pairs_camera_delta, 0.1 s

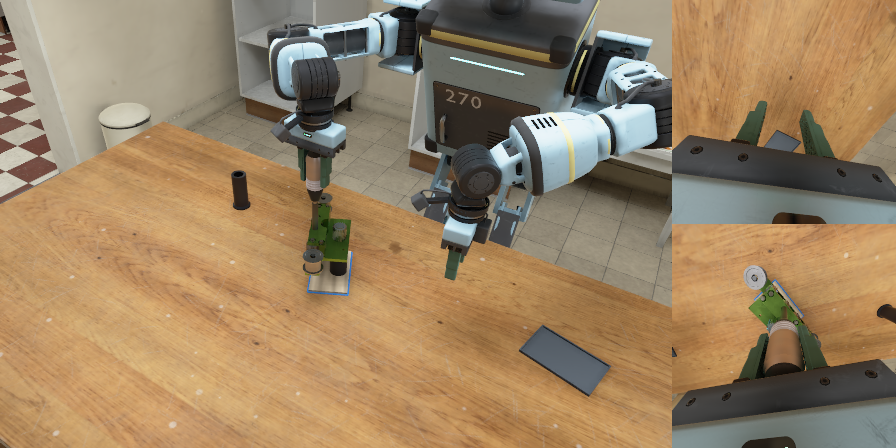R -42 -94 1078, -2 79 62, -85 -34 40, 37. L 225 76 1017, -2 79 62, 44 -55 71, 44. Base. Camera 861, 3 -79 -61

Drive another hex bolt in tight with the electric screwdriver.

R: position x=+0 y=+5 z=+4 rotation rx=+0.1 ry=+0.2 rz=-0.2 grip=-10 | L: position x=+0 y=+0 z=+0
